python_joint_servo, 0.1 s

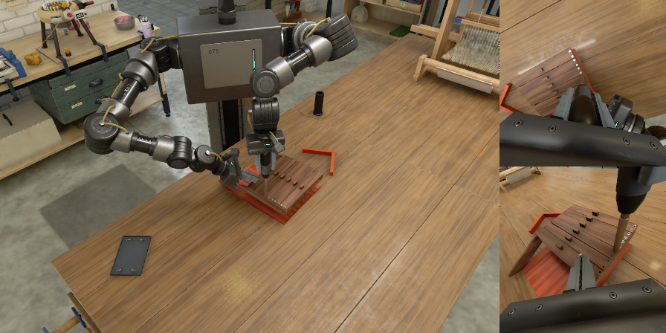R joints 78 32 -109 115 -17 -5 -111, 426 18 101, 0 82 -57, 100 0 0, 2. L joints 116 4 -115 99 -64 22 5, 495 44 212, 0 0 -100, 1 -100 0, 35. Torso joints 700. Base. Camera 1377 -139 1008, -74 11 -66, 17 98 -3
right.servo_j([1.353, 0.556, -1.897, 2.008, -0.290, -0.085, -1.937])
right.gripper.move(0.002)
left.servo_j([2.016, 0.068, -2.003, 1.733, -1.110, 0.378, 0.094])
left.gripper.move(0.035)
torso.move(0.700)
base.move(0.000, 0.000, 0.000)

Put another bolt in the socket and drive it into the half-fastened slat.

right.servo_j([1.335, 0.552, -1.901, 1.992, -0.282, -0.082, -1.954])
right.gripper.move(0.000)
left.servo_j([2.010, 0.068, -2.007, 1.733, -1.105, 0.372, 0.084])
left.gripper.move(0.025)
base.move(0.000, 0.000, 0.001)
